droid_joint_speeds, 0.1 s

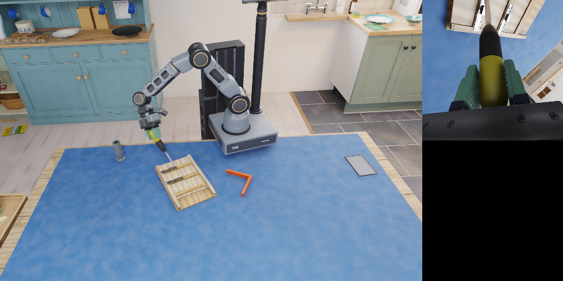R joints 96 29 100 37 67 113, 113 -441 198, 55 11 -82, 60 63 49, 32. Torso joints 475. Base. Camera 1340 -518 1085, -76 22 -61, 30 95 -3

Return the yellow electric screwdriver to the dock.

[0.03, -0.21, -0.08, -0.07, 0.10, 0.18, 1.00, 0.000, 0.000, 0.000, 0.00]
